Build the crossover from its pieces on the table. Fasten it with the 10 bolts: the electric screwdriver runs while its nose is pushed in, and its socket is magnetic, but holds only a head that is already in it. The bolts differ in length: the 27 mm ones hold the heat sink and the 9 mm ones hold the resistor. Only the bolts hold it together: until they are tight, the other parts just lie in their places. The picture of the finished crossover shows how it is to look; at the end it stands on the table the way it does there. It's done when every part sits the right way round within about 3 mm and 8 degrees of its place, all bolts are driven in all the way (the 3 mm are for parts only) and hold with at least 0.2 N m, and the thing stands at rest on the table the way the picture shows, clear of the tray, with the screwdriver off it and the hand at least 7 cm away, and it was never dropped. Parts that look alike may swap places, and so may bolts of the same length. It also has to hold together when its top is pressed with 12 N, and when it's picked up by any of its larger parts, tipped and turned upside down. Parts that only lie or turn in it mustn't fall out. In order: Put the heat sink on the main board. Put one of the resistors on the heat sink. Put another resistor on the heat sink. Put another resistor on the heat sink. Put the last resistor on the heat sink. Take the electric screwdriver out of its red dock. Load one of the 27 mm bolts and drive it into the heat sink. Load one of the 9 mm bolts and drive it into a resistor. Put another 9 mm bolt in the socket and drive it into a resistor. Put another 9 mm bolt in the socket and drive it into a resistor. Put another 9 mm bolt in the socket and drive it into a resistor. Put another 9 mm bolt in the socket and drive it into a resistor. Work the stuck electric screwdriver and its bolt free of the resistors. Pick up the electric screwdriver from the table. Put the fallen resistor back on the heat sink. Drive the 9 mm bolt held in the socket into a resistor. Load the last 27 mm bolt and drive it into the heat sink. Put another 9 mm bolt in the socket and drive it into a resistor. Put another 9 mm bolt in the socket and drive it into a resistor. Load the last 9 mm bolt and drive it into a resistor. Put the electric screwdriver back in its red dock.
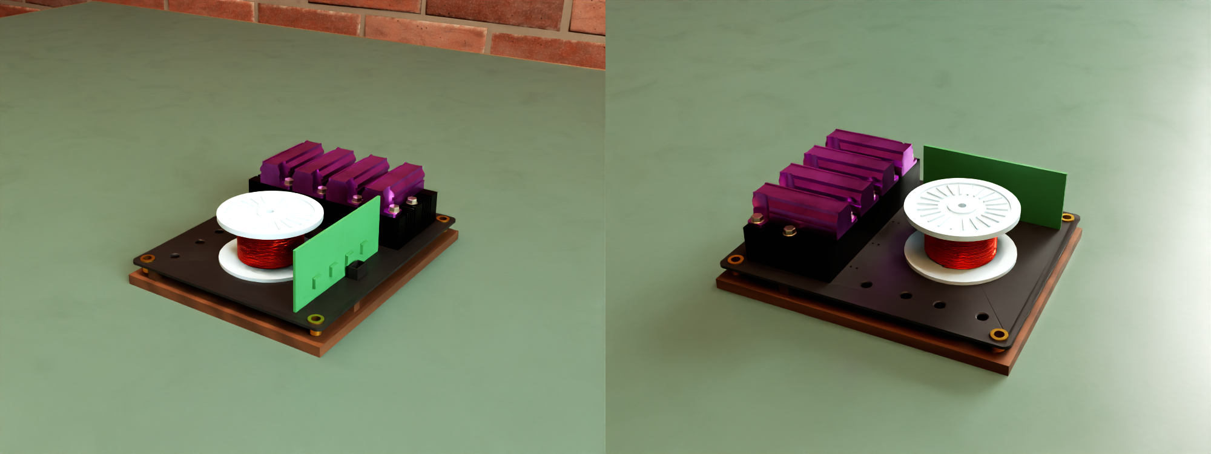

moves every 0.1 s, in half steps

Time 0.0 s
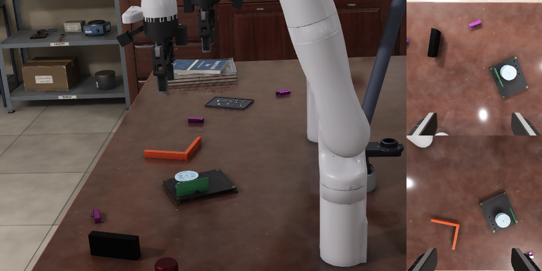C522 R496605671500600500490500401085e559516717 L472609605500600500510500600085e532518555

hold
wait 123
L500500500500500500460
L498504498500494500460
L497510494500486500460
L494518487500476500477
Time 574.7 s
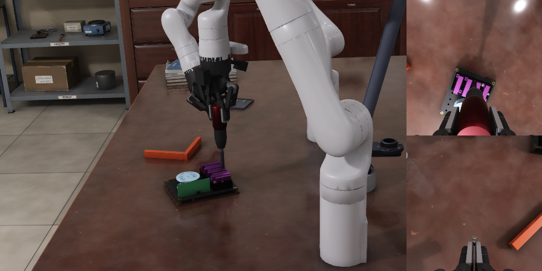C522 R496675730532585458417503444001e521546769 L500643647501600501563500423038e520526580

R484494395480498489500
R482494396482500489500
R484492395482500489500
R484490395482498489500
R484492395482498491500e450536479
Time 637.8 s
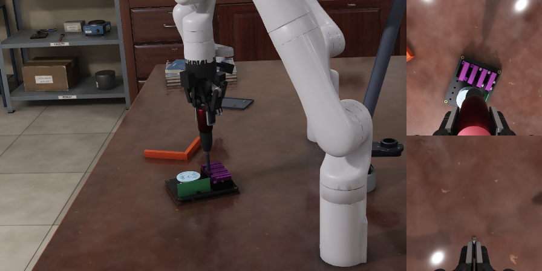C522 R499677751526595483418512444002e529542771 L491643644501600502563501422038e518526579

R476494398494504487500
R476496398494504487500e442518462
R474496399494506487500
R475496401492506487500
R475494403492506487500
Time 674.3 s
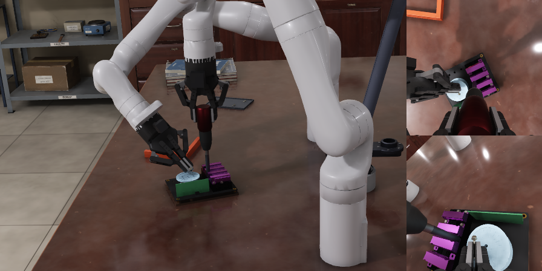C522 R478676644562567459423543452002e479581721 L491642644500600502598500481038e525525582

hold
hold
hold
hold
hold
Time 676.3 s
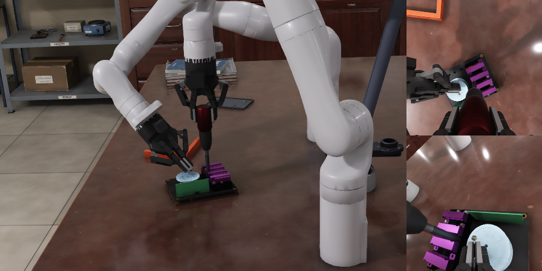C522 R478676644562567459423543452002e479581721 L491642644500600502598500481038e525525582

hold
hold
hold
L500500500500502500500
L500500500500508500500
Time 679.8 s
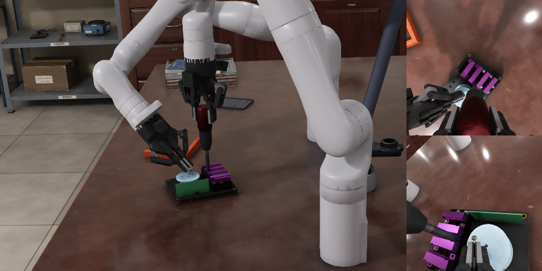C522 R478676644562567459423543453002e479581721 L491642644501600502578501437038e521525580

L500500500500520500500
L500500500500516500500
L500500500500512500500
hold
hold
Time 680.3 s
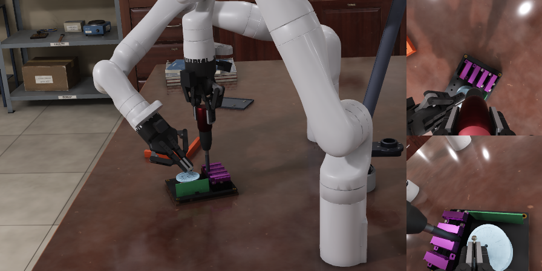C522 R478676644562567459423543452002e479581721 L491642644501600502569501428038e520526579

hold
hold
hold
hold
hold
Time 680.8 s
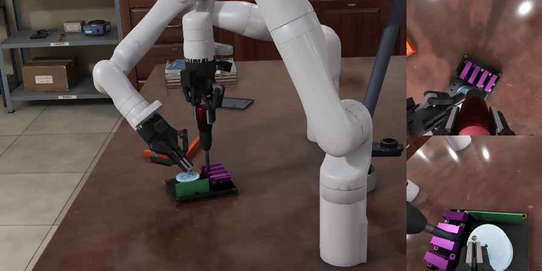C522 R478676644562567459423543453002e479581721 L491642644501600502569501428038e520526579

hold
hold
hold
hold
L500500500500506500500
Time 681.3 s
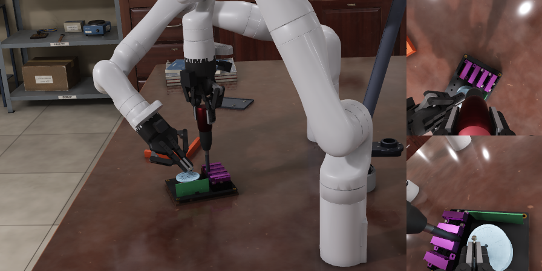C522 R478676644562567459423543453002e479581721 L491642644501600502569501428038e520526579

L500500498500514500500
L500500500500520500500
L500500500500524500500
L500500500500520500500
hold
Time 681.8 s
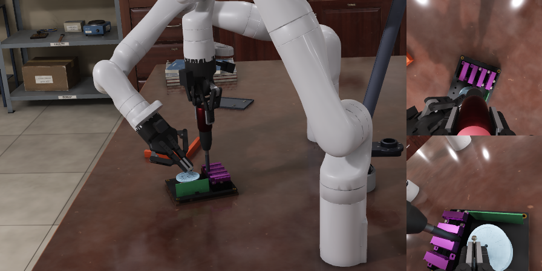C522 R478676644562567459423543453002e479581721 L491642644501600502556501417038e518526579

L500500500500504500500
hold
hold
hold
hold
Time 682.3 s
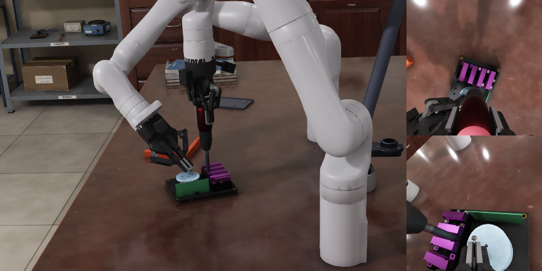C522 R478676644562567459423543452002e479581721 L491642644501600502555501416038e518526578

hold
hold
hold
hold
hold
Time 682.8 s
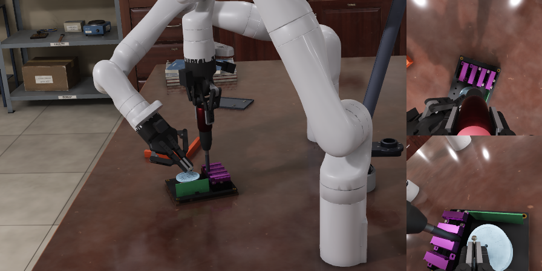C522 R478676644562567459423543453002e479581721 L491642644501600502555501416038e518526579

L500500500500506500500
L500500500500514500500
L500500500500520500500
L500500500500518500500
L500500500500512498500
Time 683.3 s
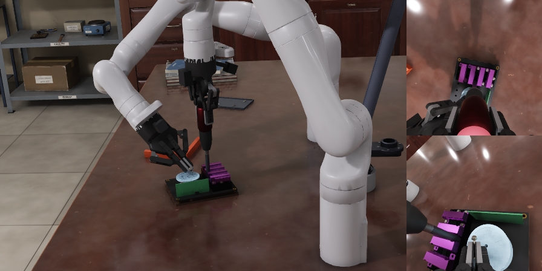C522 R478676644562567459423543452002e479581721 L491642644501600502545501411038e518526578

hold
hold
hold
hold
hold
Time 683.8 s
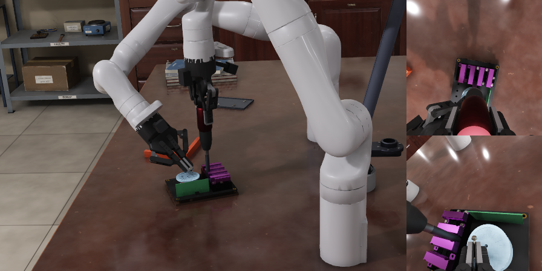C522 R478676644562567459423543453002e479581721 L491642644502600502543501410038e517526578

hold
hold
hold
hold
hold
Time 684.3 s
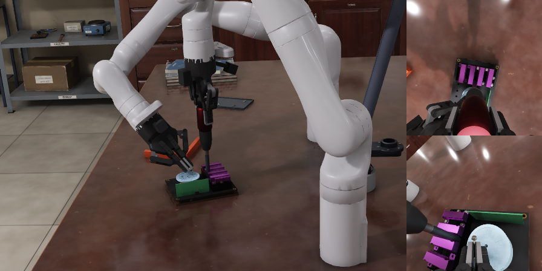C522 R478676644562567459423543453002e479581721 L491642644502600502543501410038e517526578

L500500500500506500500
L502500498500512500500
L500500498500518498500
L502500498500520498500
L500500498500514498500
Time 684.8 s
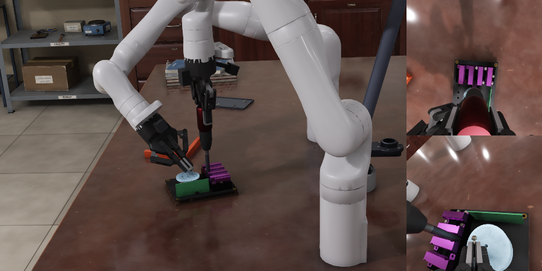C522 R478676644562567459423543453002e479581721 L491642644502600502532501405038e517527577

hold
hold
hold
L502500500
hold
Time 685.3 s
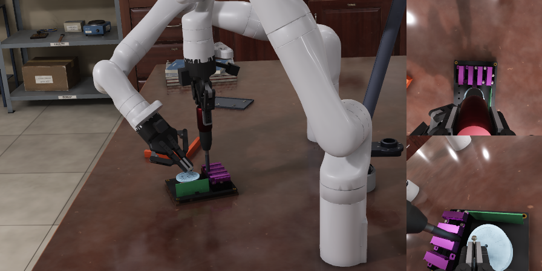C522 R478676644562567459423543453002e479581721 L491642644502600502530501405038e516527577

hold
hold
hold
hold
hold
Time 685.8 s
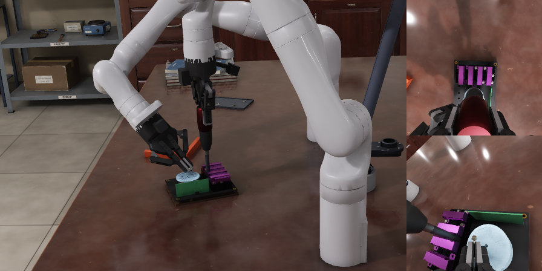C522 R478676644562567459423543452002e479581721 L491642644501600502530501405038e517527577

hold
hold
hold
hold
hold
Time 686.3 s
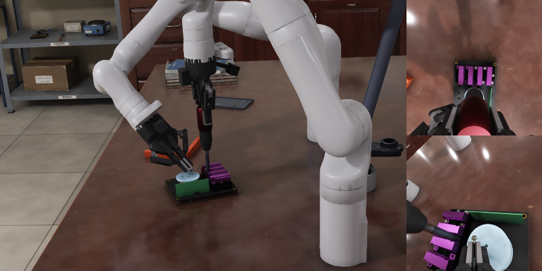C522 R478676644562567459423543452002e479581721 L491642644501600502530501405038e517526577

hold
hold
hold
hold
hold
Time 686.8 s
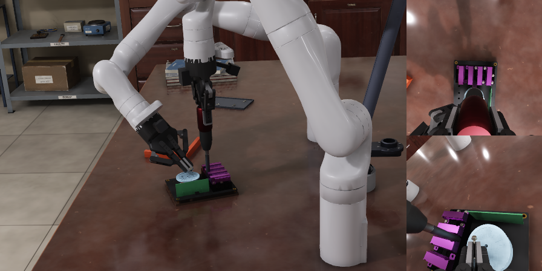C522 R478676644562567459423543452002e479581721 L491642644501600502530501405038e517526577

hold
L500500500500500498500
hold
hold
hold
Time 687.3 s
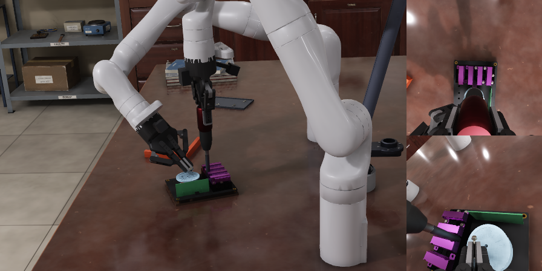C522 R478676644562567459423543452002e479581721 L491642644502600502530501405038e517527577

hold
hold
hold
hold
hold
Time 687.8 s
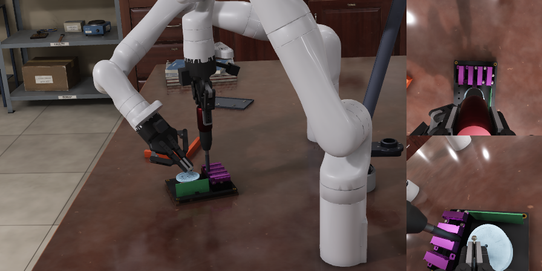C522 R478676644562567459423543452002e479581721 L491642644502600502530501405038e516527577

hold
hold
hold
hold
hold
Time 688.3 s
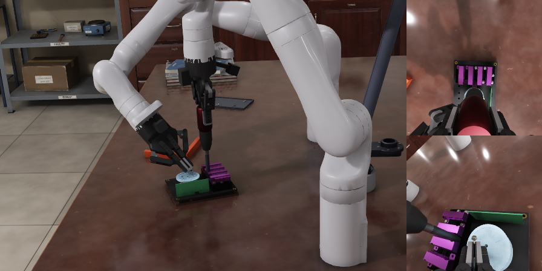C522 R478676644562567459423543452002e479581721 L491642644502600502530501405038e516527577

hold
hold
hold
hold
hold
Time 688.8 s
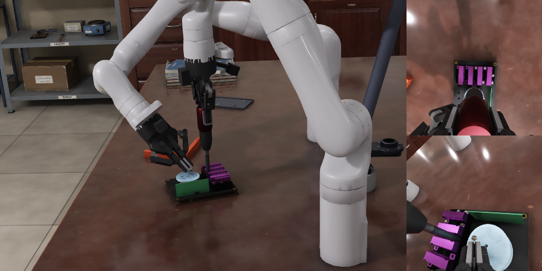C522 R478676644562567459423543452002e479581721 L491642644502600502530501405038e516527577

hold
hold
hold
hold
hold
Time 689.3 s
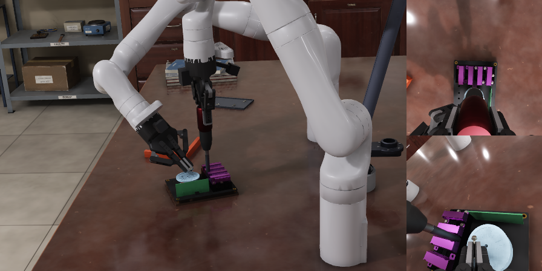C522 R478676644562567459423543452002e479581721 L491642644502600502530501405038e516527577

hold
hold
hold
hold
hold
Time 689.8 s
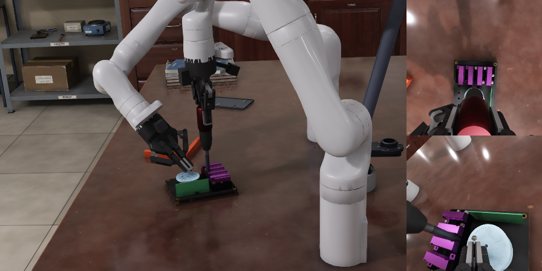C522 R478676644562567459423543452002e479581721 L491642644502600502530501405038e516527577

hold
hold
hold
hold
hold
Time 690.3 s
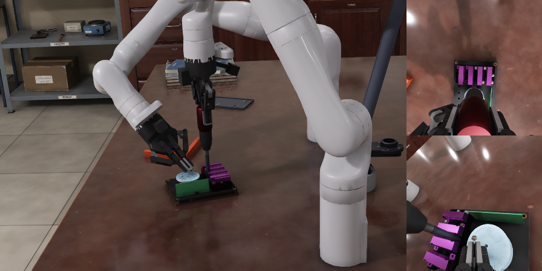C522 R478676644562567459423543452002e479581721 L491642644502600502530501405038e516527577

hold
hold
hold
hold
hold
